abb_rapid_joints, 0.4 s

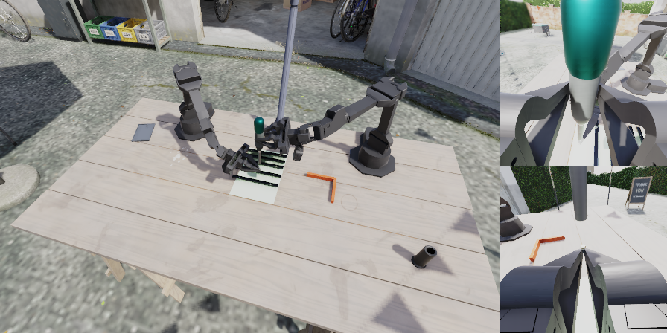R joints 42 21 102 108 38 56, 405 -1 923, 18 94 -28, 98 -18 1, 2. L joints 40 12 83 73 43 99, 407 7 1090, 12 -96 -26, -99 -13 0, 29. Camera 1066 196 1683, -64 -22 -73, -29 96 -3
T_ROB_R: MoveAbsJ [41.9,21.2,102.2,107.6,37.7,55.5], vmax, fine, tool0;
T_ROB_R: g_MoveTo 1.7;
T_ROB_L: MoveAbsJ [39.8,11.9,82.9,72.9,43.3,99.5], vmax, fine, tool0;
T_ROB_L: g_MoveTo 29.0;

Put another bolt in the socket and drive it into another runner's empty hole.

T_ROB_R: MoveAbsJ [41.9,20.2,101.7,105.9,37.6,57.9], vmax, fine, tool0;
T_ROB_R: g_MoveTo 0.0;
T_ROB_L: g_MoveTo 19.0;
